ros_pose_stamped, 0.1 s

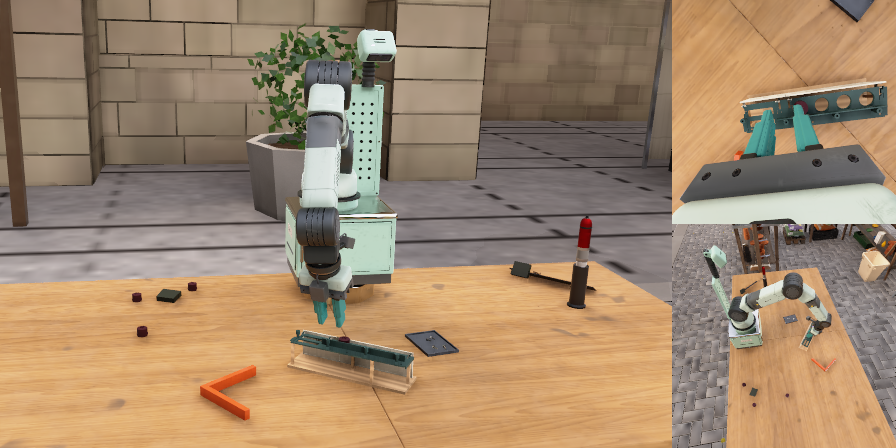R 454 -110 118, -28 19 -94, 55 83 1, 28. Camera 1821 -398 693, -94 20 -26, 20 98 3
pose: {position: {x: 0.4538, y: -0.1097, z: 0.1178}, orientation: {x: -0.284, y: -0.943, z: -0.053, w: 0.166}}
gripper: {position: 0.0282}

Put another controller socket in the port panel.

pose: {position: {x: 0.4368, y: -0.1562, z: 0.1176}, orientation: {x: -0.254, y: -0.959, z: -0.037, w: 0.122}}
gripper: {position: 0.0342}
